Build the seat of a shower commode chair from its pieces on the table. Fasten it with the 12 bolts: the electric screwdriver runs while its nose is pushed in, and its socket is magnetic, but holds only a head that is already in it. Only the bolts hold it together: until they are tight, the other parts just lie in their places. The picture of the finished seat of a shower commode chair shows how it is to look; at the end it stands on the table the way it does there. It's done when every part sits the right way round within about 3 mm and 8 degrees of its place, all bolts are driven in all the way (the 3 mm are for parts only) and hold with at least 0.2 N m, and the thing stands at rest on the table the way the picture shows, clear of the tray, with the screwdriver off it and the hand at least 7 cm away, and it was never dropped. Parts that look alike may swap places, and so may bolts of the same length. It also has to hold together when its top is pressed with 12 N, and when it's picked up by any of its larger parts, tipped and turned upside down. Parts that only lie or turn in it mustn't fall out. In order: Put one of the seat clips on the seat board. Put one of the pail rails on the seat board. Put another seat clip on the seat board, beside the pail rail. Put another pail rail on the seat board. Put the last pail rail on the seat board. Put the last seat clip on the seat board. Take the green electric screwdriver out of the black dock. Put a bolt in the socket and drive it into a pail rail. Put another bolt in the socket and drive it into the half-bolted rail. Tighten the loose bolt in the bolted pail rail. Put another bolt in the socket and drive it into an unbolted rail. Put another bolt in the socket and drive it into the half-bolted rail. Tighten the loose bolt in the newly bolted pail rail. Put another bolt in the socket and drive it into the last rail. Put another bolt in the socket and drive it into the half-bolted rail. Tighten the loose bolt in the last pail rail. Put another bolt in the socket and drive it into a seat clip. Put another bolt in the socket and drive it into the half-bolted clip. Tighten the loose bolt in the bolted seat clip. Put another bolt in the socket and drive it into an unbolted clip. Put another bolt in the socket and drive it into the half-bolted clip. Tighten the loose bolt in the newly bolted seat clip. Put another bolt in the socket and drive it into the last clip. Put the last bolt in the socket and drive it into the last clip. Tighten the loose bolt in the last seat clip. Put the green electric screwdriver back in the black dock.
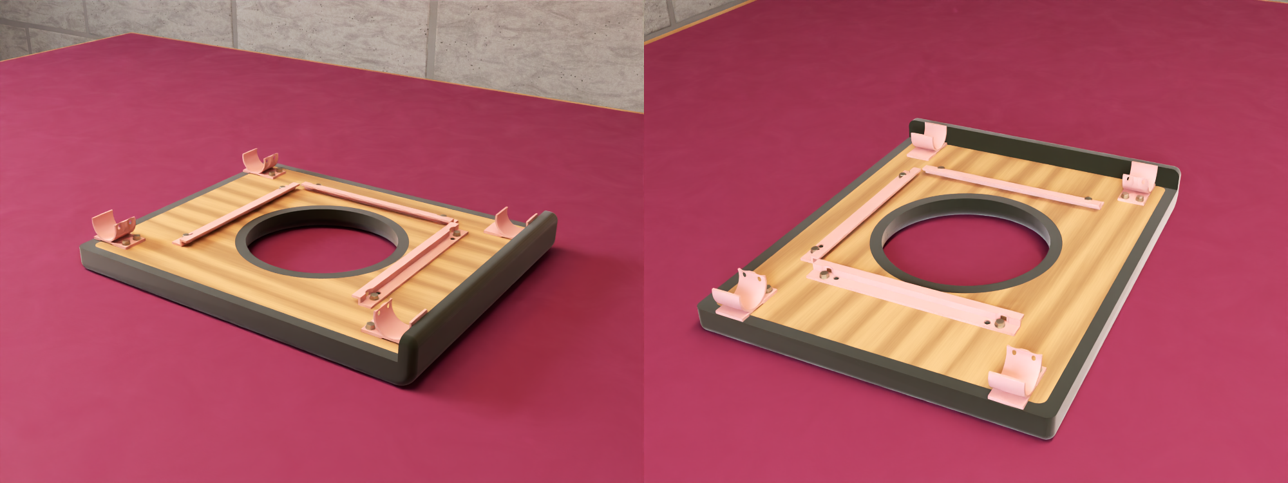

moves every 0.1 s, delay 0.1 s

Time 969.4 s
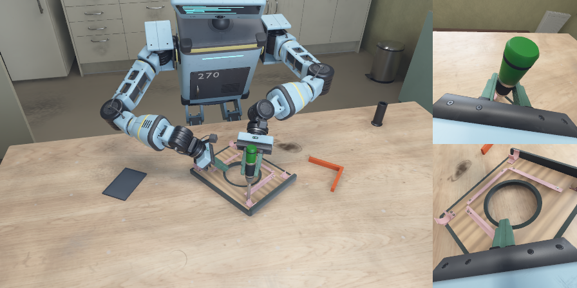C537 R507711493572569506509499400000e402674532 L523679449479554419403500526031e593645544

L500506499
L500507499
hold
L501506499
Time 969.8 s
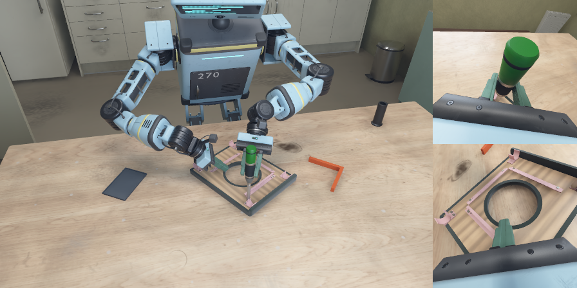C537 R507711493572569506509499400000e402674532 L523680449479554419403500526031e593646544

L500506500
hold
hold
L500506499
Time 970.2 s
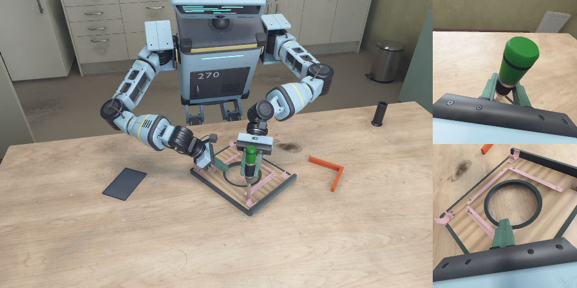C537 R507711494572569506509499400000e402674532 L523680450479554418403500526031e593646544

hold
L500506499
L500507499
hold
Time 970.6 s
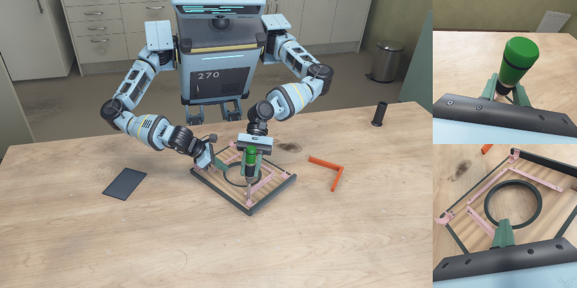C537 R507711494572569506509499400000e402674532 L523680450479554419403500526031e593646544

L501506499
L501507499
hold
hold
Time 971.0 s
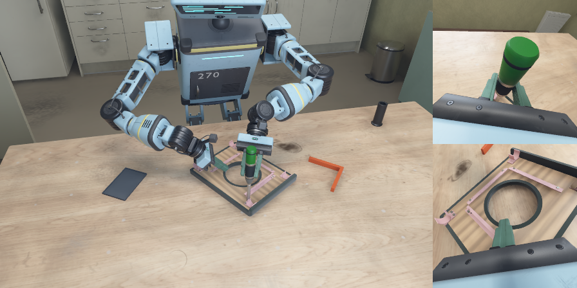C537 R507711494572569506509499400000e402674532 L523681450478554419403500526031e593646544

hold
hold
hold
hold
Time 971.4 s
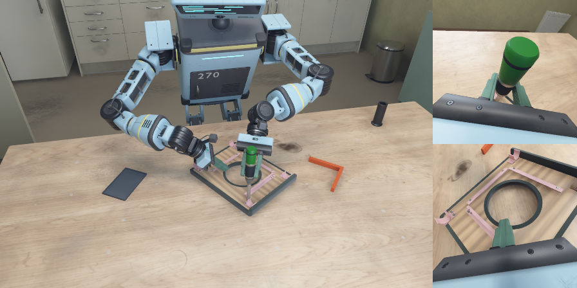C537 R507711494572569506509499400000e402674532 L523681450478554419403500526031e593646544

hold
hold
hold
hold
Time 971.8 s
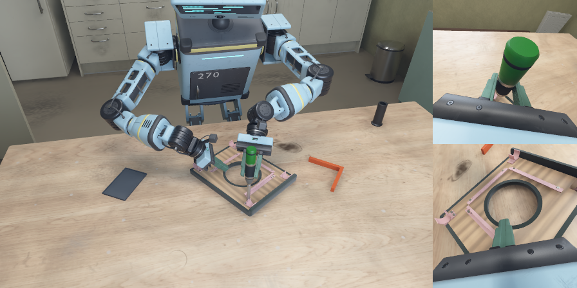C537 R507711494572569506509499400000e402674532 L523681450479554419403500526031e593646544

hold
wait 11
L501505499
L500502499
L500498499
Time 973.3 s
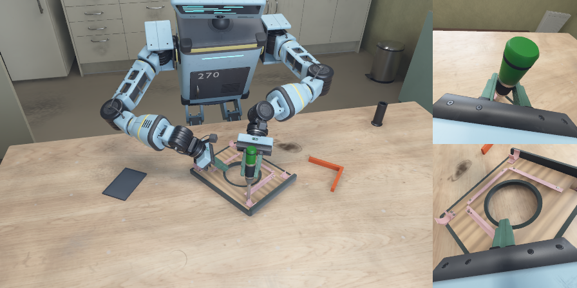C537 R507711494572569506509499400000e402674532 L523681450478554419403500526031e593646544

L500495499
L500492500
L499486501
R499504501 L499483501
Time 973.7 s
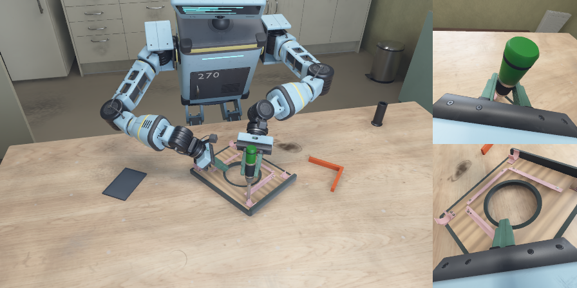C537 R507711493572569506509499400000e402674532 L523677450479555419403500526031e593644543

R499501501 L499486501
R498495501e497493499 L500486501
R496485501 L500479501
R492474500500500500540 L500474501
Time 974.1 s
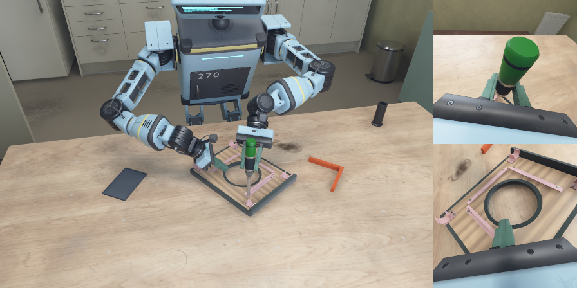C537 R506708494572569506509499400000e401672531 L523670450479555419403500526031e594640543

R485470500 L500479500
R480466498 L500488499
R477465498 L500495499
R475463497 L499498500
